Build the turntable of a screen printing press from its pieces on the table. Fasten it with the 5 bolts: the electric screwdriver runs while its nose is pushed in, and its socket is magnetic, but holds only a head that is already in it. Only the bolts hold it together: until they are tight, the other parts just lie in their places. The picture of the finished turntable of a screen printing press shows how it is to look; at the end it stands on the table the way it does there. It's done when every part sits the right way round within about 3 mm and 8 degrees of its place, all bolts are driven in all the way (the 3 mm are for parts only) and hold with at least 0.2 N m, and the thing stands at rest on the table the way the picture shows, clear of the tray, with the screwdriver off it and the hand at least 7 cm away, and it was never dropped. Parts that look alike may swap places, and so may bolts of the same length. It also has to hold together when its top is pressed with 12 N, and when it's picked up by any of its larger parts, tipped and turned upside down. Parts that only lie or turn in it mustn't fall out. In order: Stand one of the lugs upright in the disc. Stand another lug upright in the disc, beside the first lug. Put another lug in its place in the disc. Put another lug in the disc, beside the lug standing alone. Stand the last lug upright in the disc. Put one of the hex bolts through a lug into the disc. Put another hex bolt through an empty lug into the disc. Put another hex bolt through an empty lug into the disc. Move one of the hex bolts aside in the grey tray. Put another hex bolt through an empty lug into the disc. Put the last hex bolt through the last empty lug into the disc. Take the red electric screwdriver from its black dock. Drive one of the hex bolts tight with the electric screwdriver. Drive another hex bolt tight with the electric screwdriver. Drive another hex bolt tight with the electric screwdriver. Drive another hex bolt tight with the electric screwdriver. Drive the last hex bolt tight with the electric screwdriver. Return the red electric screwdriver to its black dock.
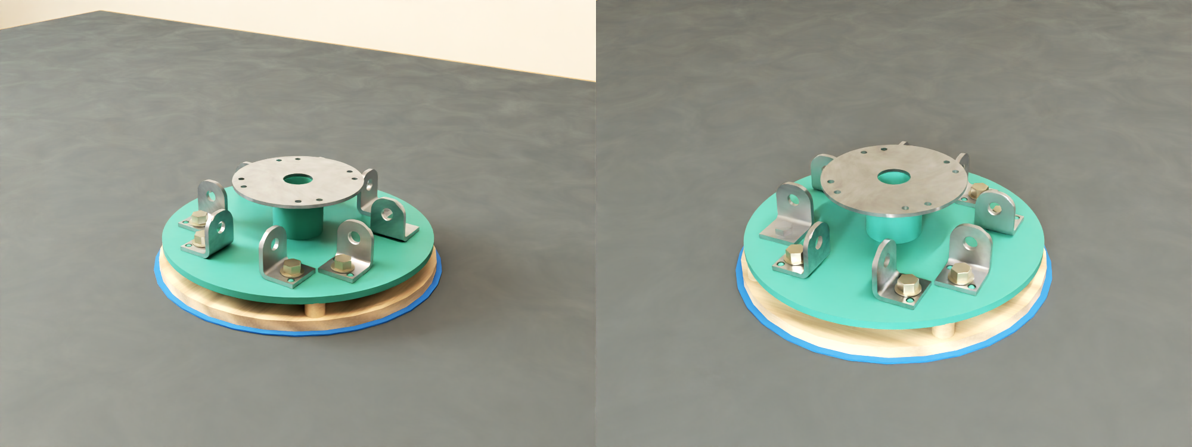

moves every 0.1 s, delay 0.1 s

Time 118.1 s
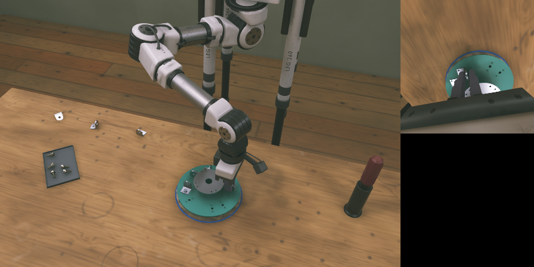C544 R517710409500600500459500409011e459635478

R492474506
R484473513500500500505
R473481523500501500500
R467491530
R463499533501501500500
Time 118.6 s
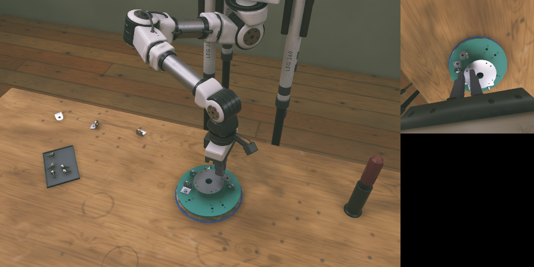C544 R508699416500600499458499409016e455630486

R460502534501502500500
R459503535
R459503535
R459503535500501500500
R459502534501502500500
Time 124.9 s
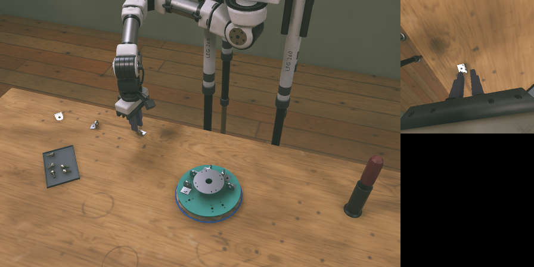C544 R444710470500600500452500412016e450637559

R502511501
R502516501
R501516501
R501511500
hold
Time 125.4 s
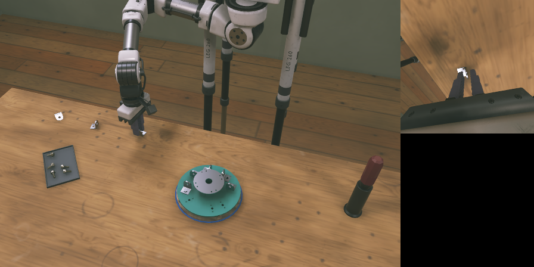C544 R445716470500600500452500412016e450640559

hold
R500500500500500500484
hold
hold
hold
hold
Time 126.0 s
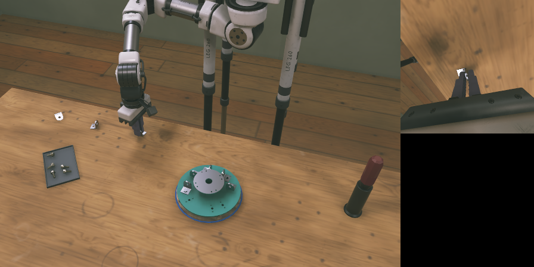C544 R445716470500600500452500412003e449640559

hold
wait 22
R500498500
R501490498500499500500e500498499
R505482493500495500500
R512477483500488500500
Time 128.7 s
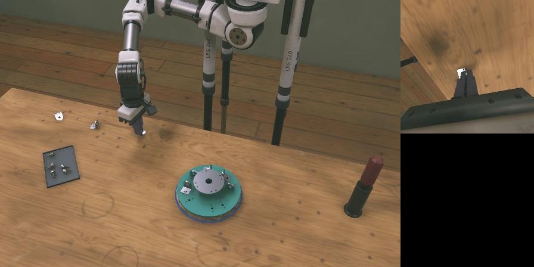C544 R445715470500600500452500412002e449640559

R519477472500481500500
R523480464501476500500
R526485460500473500500
R528488457500472500500
R529490456500471500500
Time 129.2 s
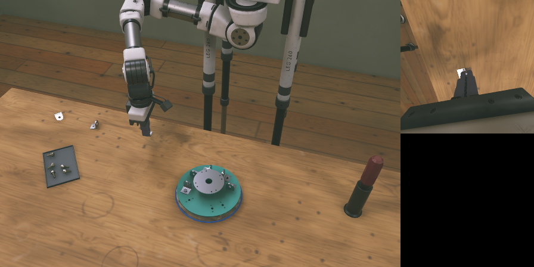C544 R455704455500600501486501401002e446636544

R529492456499471500500
R528494456499471500500
R527494456500471500500
R528494456500470500500
R528493457499471500500
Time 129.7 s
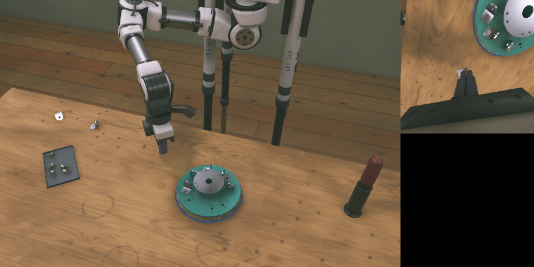C544 R470700432500600501538501408002e444636518

R528494457499471500500
R527496457500472500500
R526500458500473500500
R524504461499474500500
R520509467499478500500
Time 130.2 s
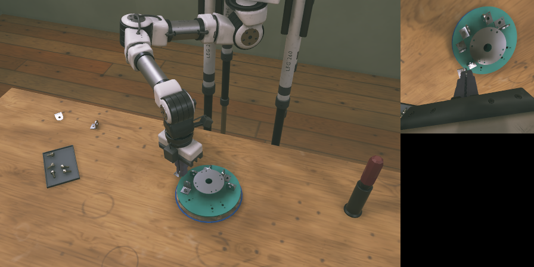C544 R485698409500600501580501439002e450638493

R513517480499487500500
R506523491500494500500
R502523497
R501518499
R500510500
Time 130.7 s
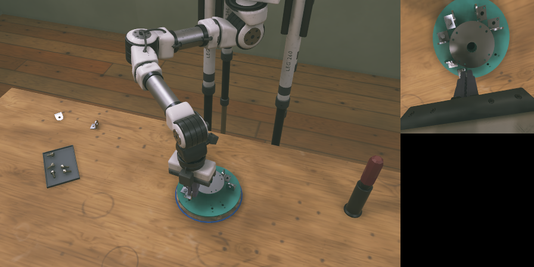C544 R492708400500600501591500459002e455644482

hold
R500500501
hold
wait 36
R500502499499500500500
R500505499
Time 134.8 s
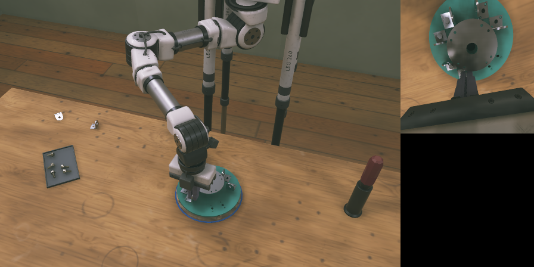C544 R492709400500600500591500459002e455645482

R500506499
R500504500
R500502500
hold
hold
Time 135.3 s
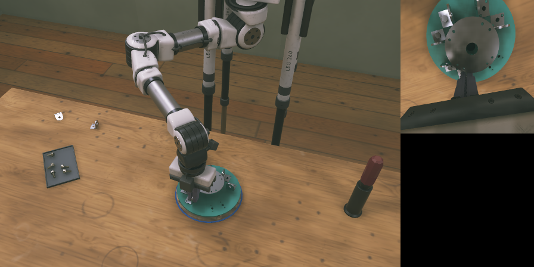C544 R492711400500600500591500459002e455645482

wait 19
R500501500500500500515
R500501500500500500509
hold
hold
hold
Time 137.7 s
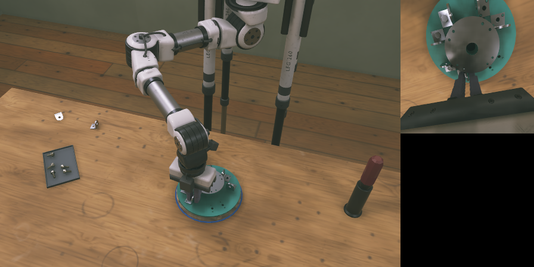C544 R492711400500600500591500459011e455645482

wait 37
R500497500
R501488500
R499479502500502500500
R492474509500508500500
R483475517500516500505
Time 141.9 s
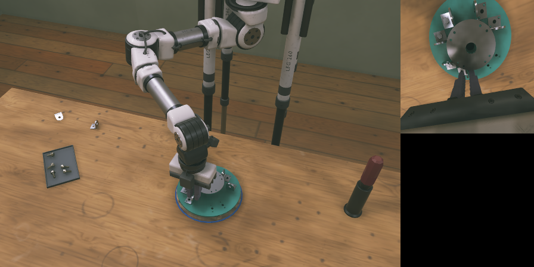C544 R492707400500600500591500458011e455643483

R472483526500526500500
R465492533500534500500
R462499537500537500500
R462501538500537500500
R461502538501538499500
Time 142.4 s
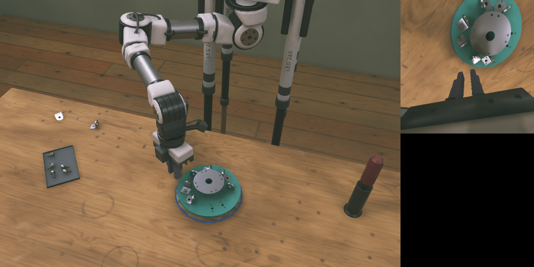C544 R477699414499600499560500420016e448637500

R461502538501538499500
R462503538501538500500
R463503537500537500500
R463502538500537500500
R462502538500538500500
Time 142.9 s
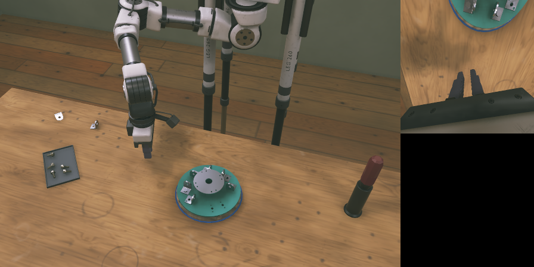C544 R456700434500600500495500400016e444635523

R462502539501538500500
R461502539501537500500
R461501539500537500500e506500534
R461501539500538500500
R461501539500538500500
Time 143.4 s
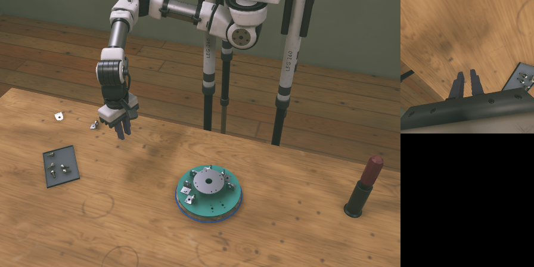C544 R436701454500600500432500426016e446634543

R461501538500537500500
R463503538500537500500
R465505537501536500500
R467509533501532500500
R473512526500526501500
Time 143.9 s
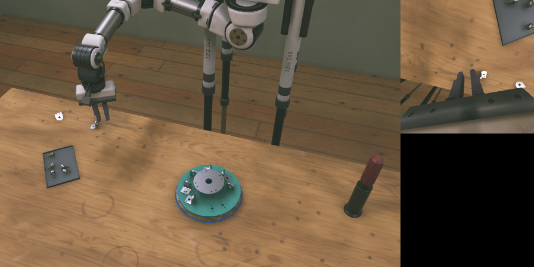C544 R416703474501600500401501486016e450633557

R484516515500515501500
R494516507500506500500
hold
R500503500
hold
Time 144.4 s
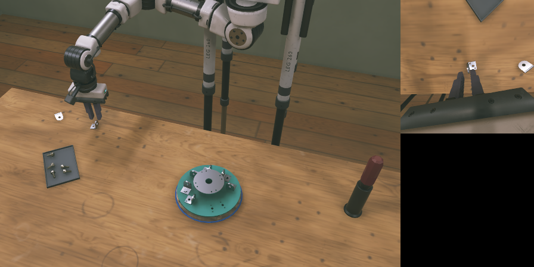C544 R408709482501600500401501512016e451636560

hold
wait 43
R499501500500501500500
R498507501500502500500
R498514501500502500500
R498516500
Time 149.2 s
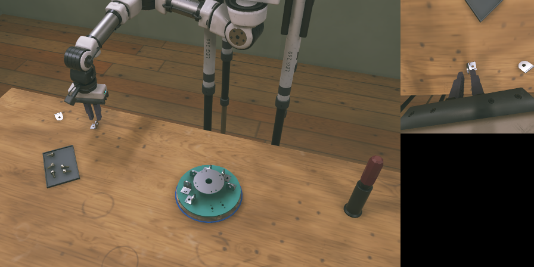C544 R407710482501600500401501513016e450637560

R499514499500501501500
R500508500
R500503500500500500500
hold
hold
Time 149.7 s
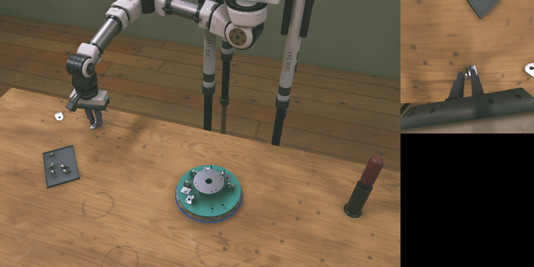C544 R407716482500600500401500515016e450639560

R500500500500500500484
hold
hold
hold
hold
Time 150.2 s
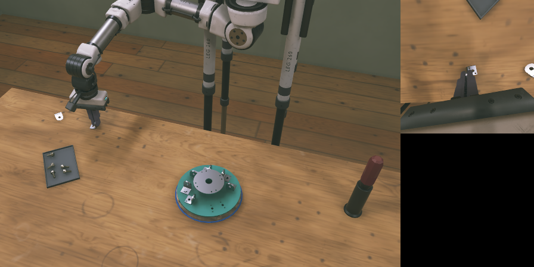C544 R407716482500600500401500515002e450639559

hold
hold
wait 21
R501497500
R502489498500498500500
R507482494500494500500
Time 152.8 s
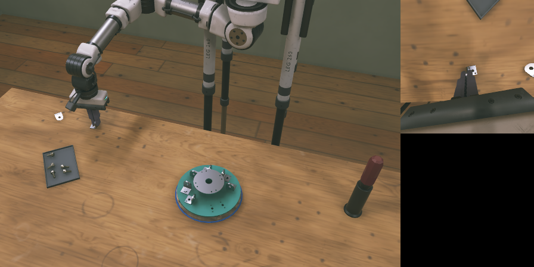C544 R407715482500600500401500514002e450639559

R516480485500486500500
R525481476500478500500
R531484469500472500500
R534487466500469500500
R537491465500467499500
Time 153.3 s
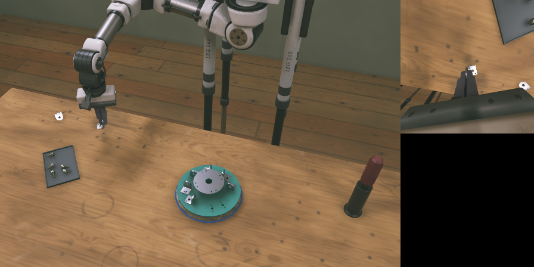C544 R420705469500600500404500473002e449634554

R538493465500467499500
R538494465500467500500
R538494465500467500500
R538494464500466500500
R538495464500466500500
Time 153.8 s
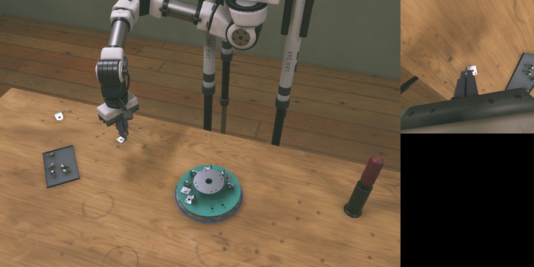C544 R439702452500600500432500426002e446633543

R538495464500467500500
R538495463500467499500
R538496463500467499500
R538496463500466500500
R539495464500466500500
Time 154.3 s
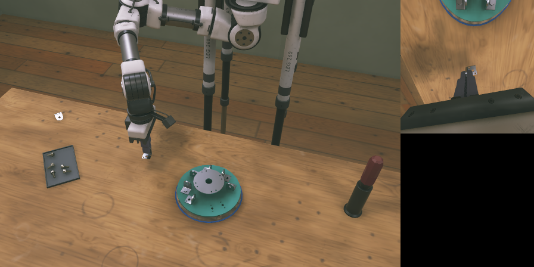C544 R459700433500600501488501401002e444634524

R539494464499467500500
R538495464499467500500
R537497464500467500500
R536498464500467500500
R536499465500467500500
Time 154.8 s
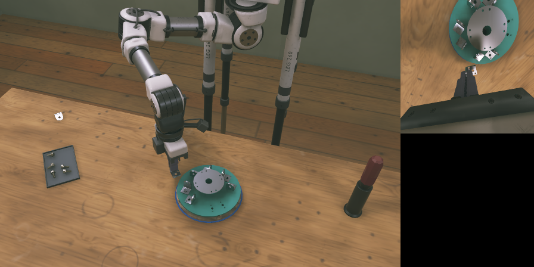C544 R480697414500600501548501412002e448636501

R535500466500467500500
R534503468500469500500
R532506470499472500500
R526511475499477500500
R516518485500486500500
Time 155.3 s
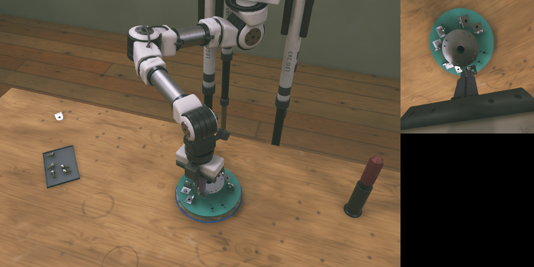C544 R498699397500600501587501451002e457639480

R506523495500494499500
R501521500
R500516501
R500508500
hold
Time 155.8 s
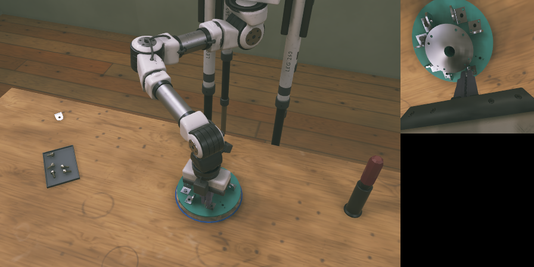C544 R501709395500600501591500459002e459644475

R500500501
hold
hold
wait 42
R501501500500500501500
R501503500499500501500
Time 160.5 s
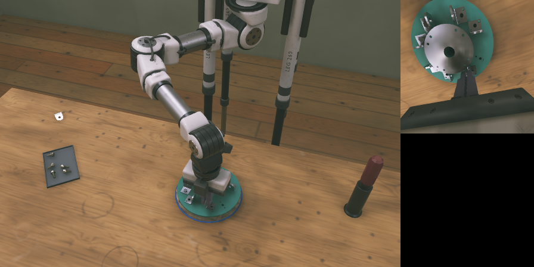C544 R501709395500600501591500459002e459645475

R501505500
R501505500
R501504499
R500503499
R500502500
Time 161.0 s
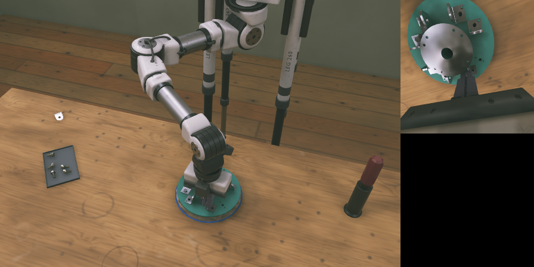C544 R501711395499600500591500459002e459645475

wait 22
R500502500500500500514
R500502500500500500509
hold
hold
hold
hold
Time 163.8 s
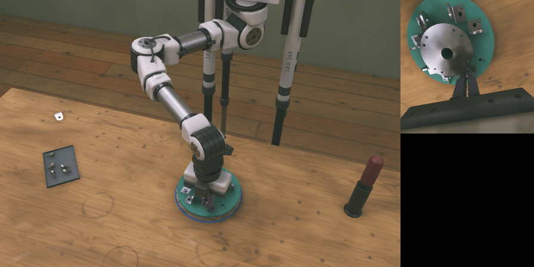C544 R501711395500600500591500459011e459646475

hold
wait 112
R500499500
R500492500
R501484499
R501474499
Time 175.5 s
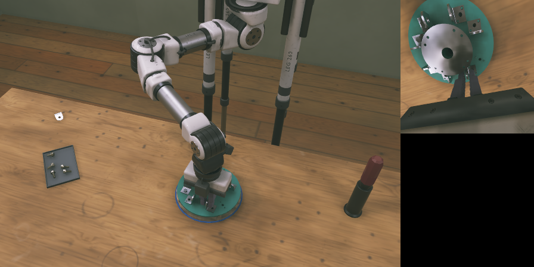C544 R501709395500600500591500459011e459645475

R501469500
R501473500
R501481500
R500490499
hold
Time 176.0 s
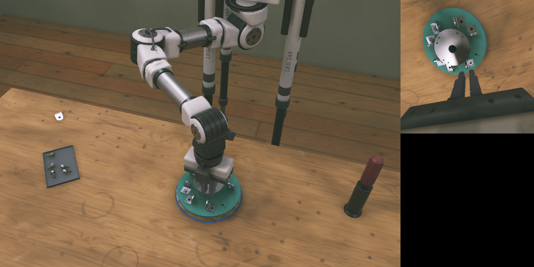C544 R502696395500600500591500459011e460639475

R500500500
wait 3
B501498500
B506492500
B512484500
B519475500
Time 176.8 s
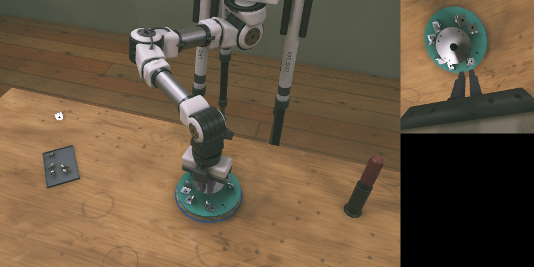C544 R499696394499600500591500459011e459638475

B524468500
B527464500
B528462500
B528463500
B526465500
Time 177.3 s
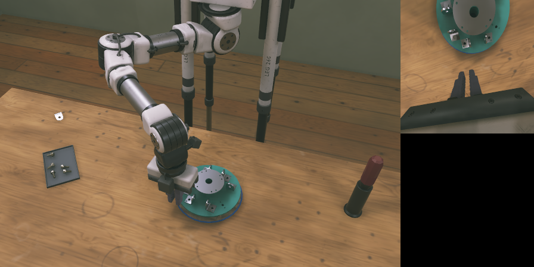C544 R476696386500600500591500459011e434638467

B522470500
B517476500
B511485500
B505493500
hold
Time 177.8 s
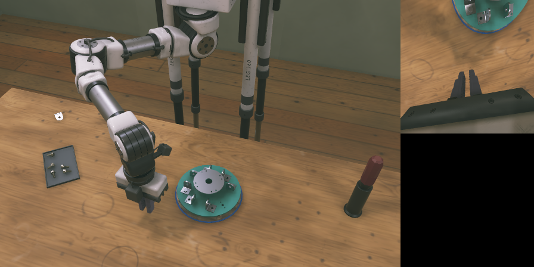C544 R463696382500600500591500459011e422638463

hold
hold
hold
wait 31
R500500500500500500523
R498500503500505500500
